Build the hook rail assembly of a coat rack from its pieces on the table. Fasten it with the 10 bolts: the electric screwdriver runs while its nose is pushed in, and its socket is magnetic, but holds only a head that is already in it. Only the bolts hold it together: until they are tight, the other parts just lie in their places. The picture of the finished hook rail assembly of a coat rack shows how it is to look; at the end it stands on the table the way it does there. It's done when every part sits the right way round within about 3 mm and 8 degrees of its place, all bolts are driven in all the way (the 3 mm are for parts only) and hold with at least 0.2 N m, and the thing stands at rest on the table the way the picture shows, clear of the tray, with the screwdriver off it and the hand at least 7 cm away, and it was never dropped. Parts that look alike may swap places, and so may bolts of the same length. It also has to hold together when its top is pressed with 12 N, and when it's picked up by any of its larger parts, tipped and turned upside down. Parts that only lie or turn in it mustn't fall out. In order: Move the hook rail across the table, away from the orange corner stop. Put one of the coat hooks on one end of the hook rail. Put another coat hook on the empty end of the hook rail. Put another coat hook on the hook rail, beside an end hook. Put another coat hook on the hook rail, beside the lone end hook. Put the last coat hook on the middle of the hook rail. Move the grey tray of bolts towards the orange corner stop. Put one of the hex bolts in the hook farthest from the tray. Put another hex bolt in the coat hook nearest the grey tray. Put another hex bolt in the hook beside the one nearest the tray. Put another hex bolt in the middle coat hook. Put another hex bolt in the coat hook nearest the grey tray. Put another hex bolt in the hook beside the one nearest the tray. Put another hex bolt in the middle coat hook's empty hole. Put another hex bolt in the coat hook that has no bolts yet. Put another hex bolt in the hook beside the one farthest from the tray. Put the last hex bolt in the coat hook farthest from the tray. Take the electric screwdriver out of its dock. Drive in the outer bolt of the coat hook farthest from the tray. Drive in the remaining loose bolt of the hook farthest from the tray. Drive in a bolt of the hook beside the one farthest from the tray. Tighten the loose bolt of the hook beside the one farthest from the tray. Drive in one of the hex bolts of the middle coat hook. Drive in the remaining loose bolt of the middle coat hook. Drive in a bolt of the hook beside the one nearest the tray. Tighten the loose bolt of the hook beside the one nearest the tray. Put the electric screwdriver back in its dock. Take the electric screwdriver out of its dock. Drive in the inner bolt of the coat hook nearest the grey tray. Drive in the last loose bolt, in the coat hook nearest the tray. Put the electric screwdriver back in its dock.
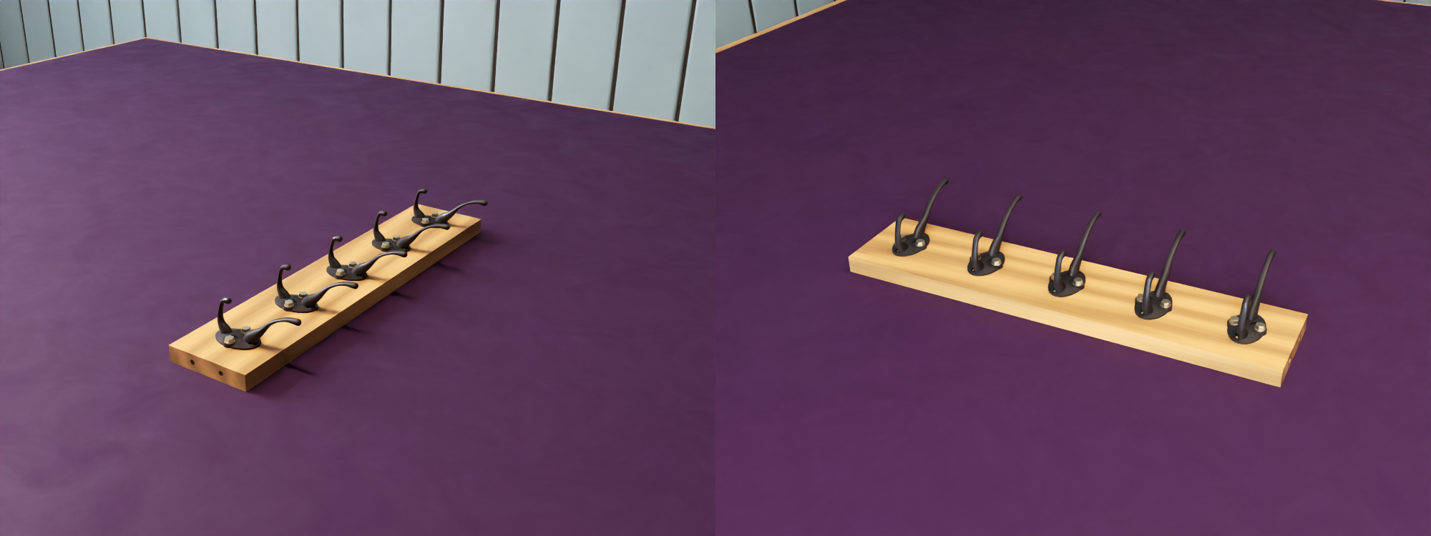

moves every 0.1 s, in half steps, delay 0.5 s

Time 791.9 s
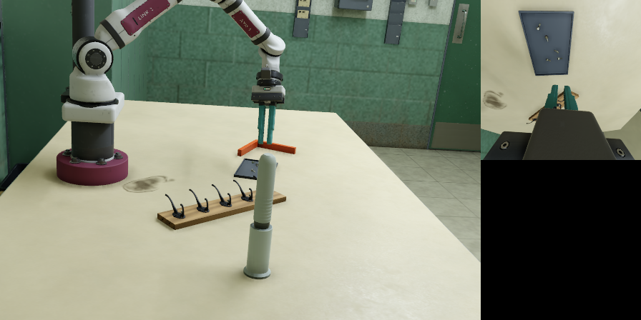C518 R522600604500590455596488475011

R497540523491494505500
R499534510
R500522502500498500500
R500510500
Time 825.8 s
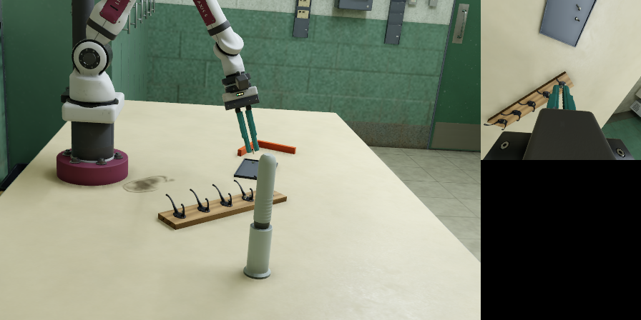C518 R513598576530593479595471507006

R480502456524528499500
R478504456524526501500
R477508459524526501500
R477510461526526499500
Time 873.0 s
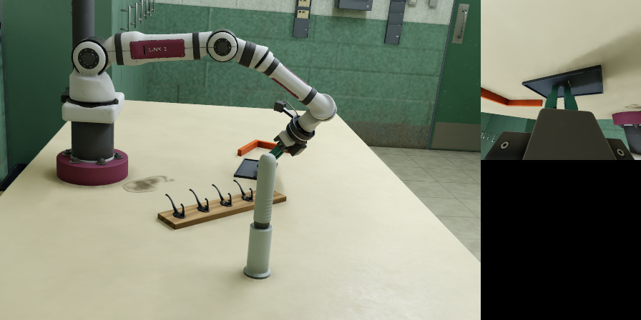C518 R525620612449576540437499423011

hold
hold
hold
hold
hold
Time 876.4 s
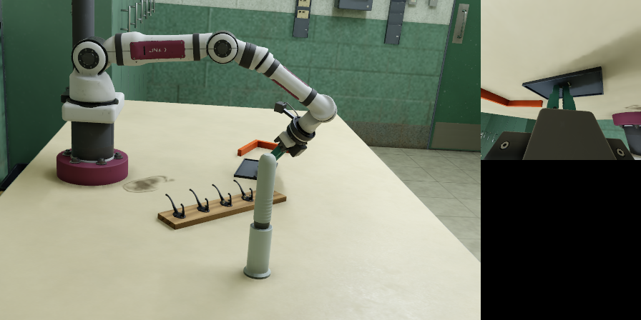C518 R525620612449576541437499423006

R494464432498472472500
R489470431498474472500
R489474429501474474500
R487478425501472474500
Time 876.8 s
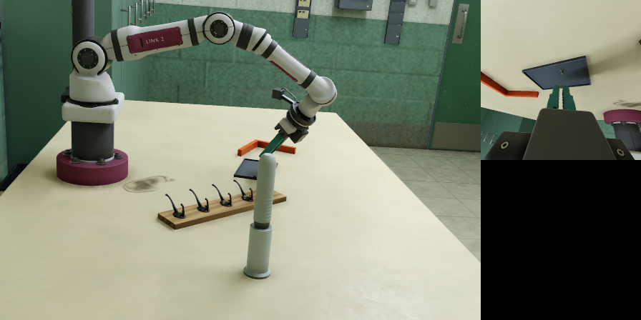C518 R525609605453580538442505419006

R482482424499472474500
R478488424498472472500
R474492425500472472500
R470494425500474472500
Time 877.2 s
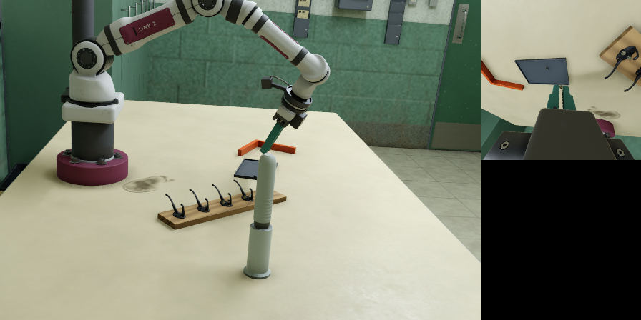C518 R525602593463587531458514410006

R467496428499474474500
R465496428499474474500
R463498428499472474500
R459500431498472472500
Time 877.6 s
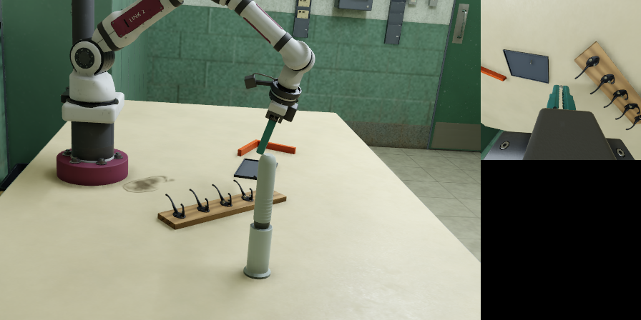C518 R520597576477594526483522404006

R458500435500474472500
R456504437500474472500
R456508439499474474500
R455512445499474474500
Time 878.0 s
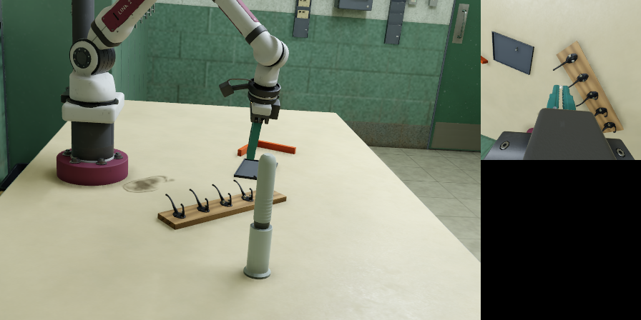C518 R514596563491597524503524403006

R453518449501474474500
R452526454500474472500
R452536458498474472500
R457546463499476476500
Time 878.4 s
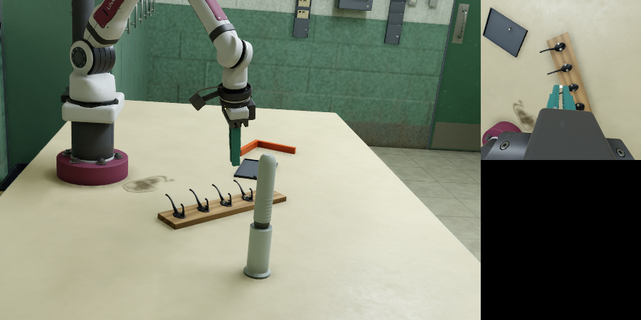C518 R504596548508597525529521407006

R464552472500480482500
R478550483499488488500
R491544495497494494500
R498534502
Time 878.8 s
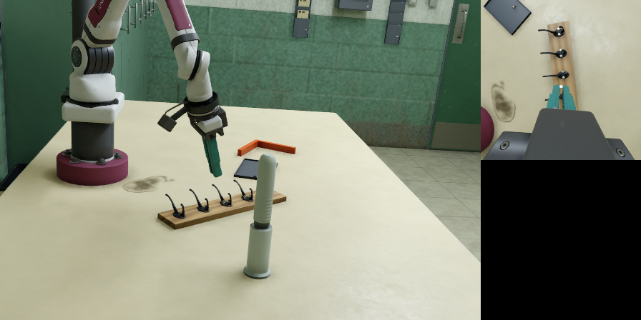C518 R494599537523593529550514414006

R502522504
R504510503500500500500
R502504502
hold
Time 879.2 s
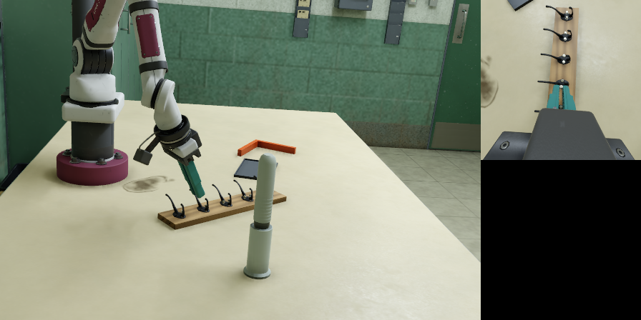C518 R486608532531589533563507422006

hold
hold
hold
hold
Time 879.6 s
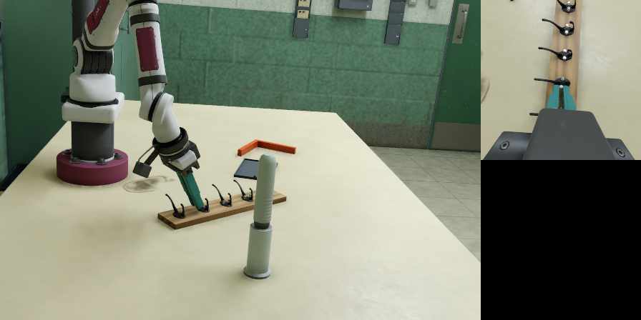C518 R486614532532589533564505423006

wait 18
R502502498
hold
R502502500
R502504500
R502504500
R502504500
R500504502
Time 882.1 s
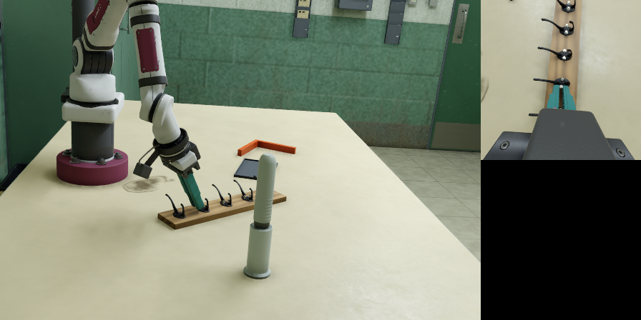C518 R486615532532589533564505423006

R500502502
R500502502
hold
R502502502
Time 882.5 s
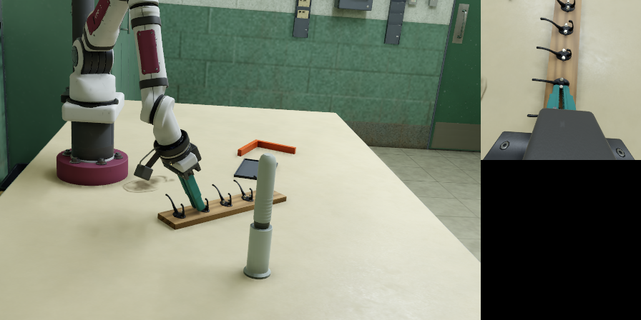C518 R487615532532589533564505423006

hold
R500502500
hold
R500502500
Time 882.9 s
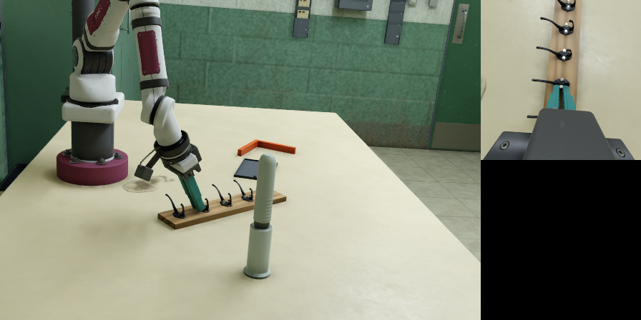C518 R487616532532589533564505423006

R500502500
hold
hold
hold
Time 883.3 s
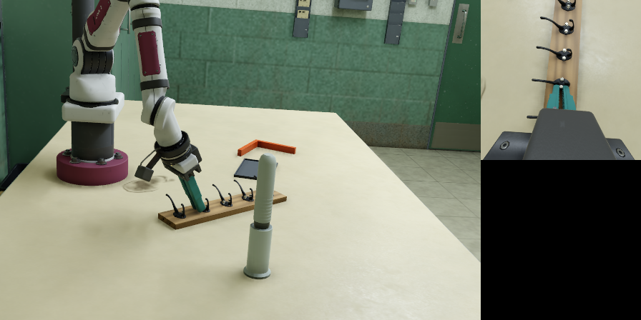C518 R487616532532589533564505423006

hold
hold
hold
hold
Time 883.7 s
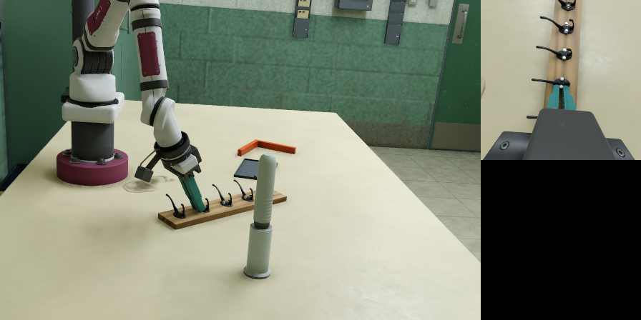C518 R487616532532589533564505423006

hold
hold
hold
hold
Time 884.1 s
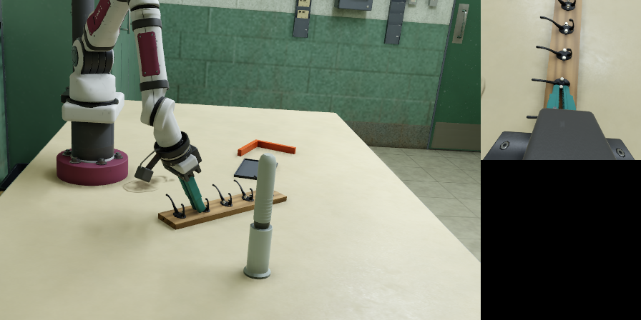C518 R487616532532589533564505423006

hold
hold
hold
hold
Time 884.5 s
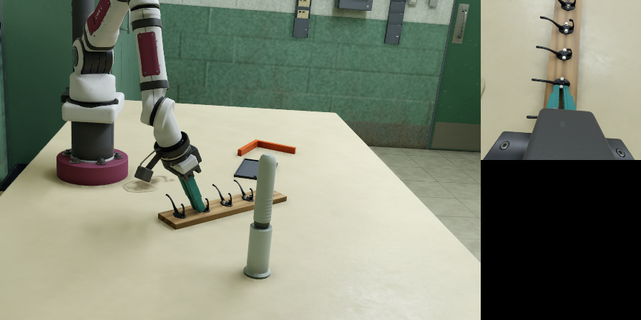C518 R487616532532589533564505423006

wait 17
R500500500500500500514
R500500500500500500505
hold
hold
hold
hold
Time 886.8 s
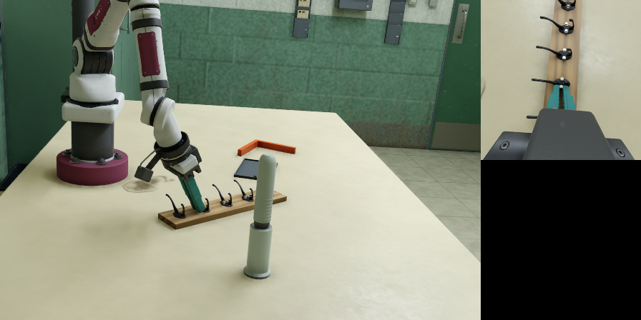C518 R487616532532589533564505423006

R498492498
R495478493
R497464492498498500500
R501458496496492502500
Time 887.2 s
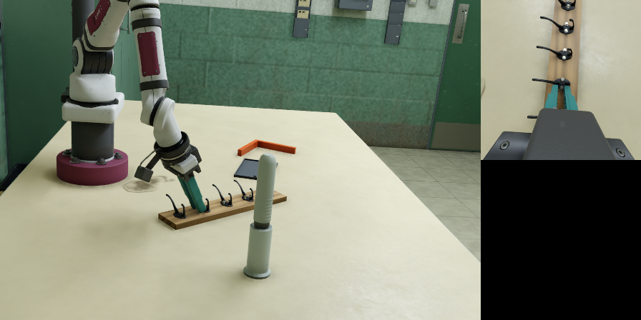C518 R487616532532589533564505423011

R513462504495484507500
R524470513491476511500
R529480523487470512500
R529486525487468510500
